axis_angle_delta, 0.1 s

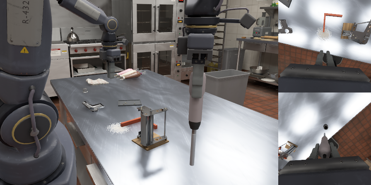R 410 -296 377, 0 0 -100, -63 -78 0, 35. L 435 327 276, 0 0 -100, 17 -99 0, 10. Base. Camera 69 -699 529, 42 86 -30, 90 -45 0

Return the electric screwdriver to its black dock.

right position: 1.2 -2.1 -3.5; gripper: 0.0
left position: 0.0 0.0 0.0
base: 0.0 0.0 0.0
